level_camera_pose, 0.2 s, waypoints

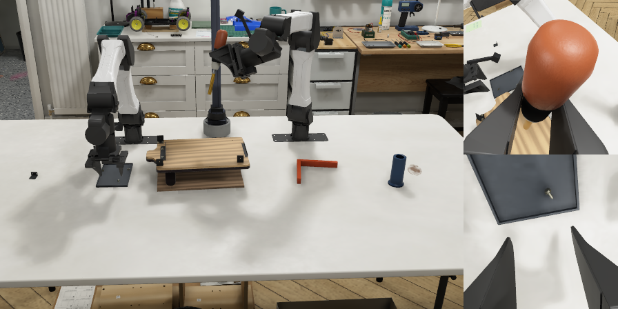R -358 783 1461, 0 100 -6, 100 0 4, 58. L -49 472 1641, -89 39 24, 40 38 84, 29. Camera 835, 0 44 90, 100 0 0
R411696615500600494600500504058 L488618660411539524540538584029

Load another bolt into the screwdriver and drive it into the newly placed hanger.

R411695613500600496600500504059 L488618660411540524540538584019
